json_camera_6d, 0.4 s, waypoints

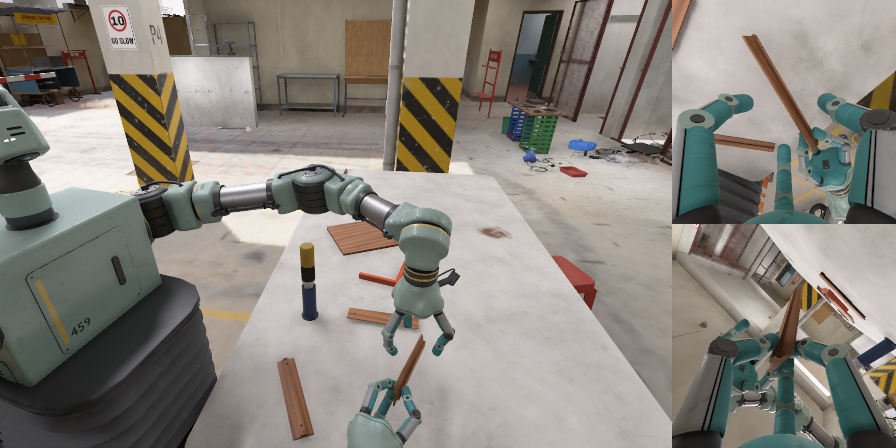R 115 310 653, 50 -41 76, -85 -6 52, 3, tips 0 -14 144, 2 7 141, -5 6 142. L 150 228 691, 1 89 46, 87 23 -45, 77, tips 0 49 147, 40 -22 147, -40 -23 147. Base. Camera 702, 0 -88 -47
{"right": {"position": [0.115, 0.310, 0.653], "rotation": [0.168, 0.912, 0.375, -0.850, -0.059, 0.524], "gripper": 0.003, "thumb": [0.000, -0.014, 0.144], "index": [0.002, 0.007, 0.141], "middle": [-0.005, 0.006, 0.142]}, "left": {"position": [0.150, 0.228, 0.691], "rotation": [0.501, -0.404, 0.765, 0.865, 0.227, -0.447], "gripper": 0.077, "thumb": [0.000, 0.049, 0.147], "index": [0.040, -0.022, 0.147], "middle": [-0.040, -0.023, 0.147]}, "base": [0.000, 0.000, 0.000]}

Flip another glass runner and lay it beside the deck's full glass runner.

{"right": {"position": [0.115, 0.308, 0.652], "rotation": [-0.514, 0.570, 0.641, -0.695, -0.714, 0.078], "gripper": 0.000, "thumb": [0.001, 0.003, 0.134], "index": [-0.006, -0.004, 0.133], "middle": [0.003, -0.003, 0.136]}, "left": {"position": [0.150, 0.228, 0.691], "rotation": [0.501, -0.404, 0.765, 0.865, 0.227, -0.447], "gripper": 0.021, "thumb": [0.000, 0.032, 0.144], "index": [0.022, -0.013, 0.140], "middle": [-0.022, -0.013, 0.140]}, "base": [0.000, -0.001, 0.000]}
